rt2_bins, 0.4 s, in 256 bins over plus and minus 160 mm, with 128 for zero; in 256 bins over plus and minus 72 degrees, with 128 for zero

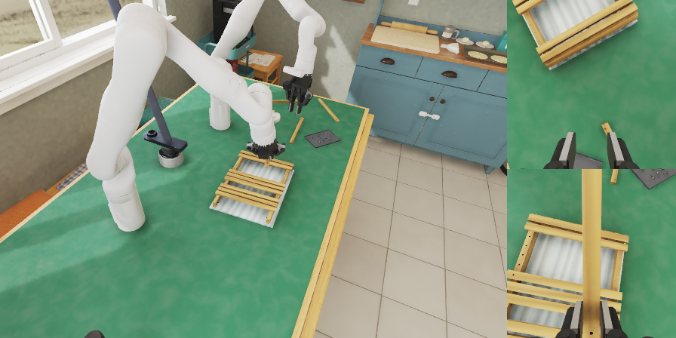R 423 -7 198, -2 45 -89, 96 26 11, 15. L 418 318 211, 0 -23 -97, -91 40 -10, 30. Camera 678 -801 889, -26 69 -67, 91 40 5

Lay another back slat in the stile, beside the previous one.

0 108 135 117 115 141 93 218 124 194 117 145 130 164 164
